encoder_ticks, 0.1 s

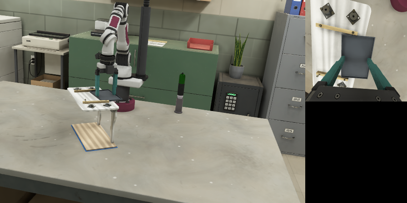R joints -5 22 97 -20 72 -57, 396 36 206, 0 0 -100, -67 74 0, 71. Camera 1778 473 669, -94 -15 -32, -19 98 9
1990,2293,3155,1825,2868,1396,71

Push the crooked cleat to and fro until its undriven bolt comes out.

1994,2294,3153,1823,2869,1372,80
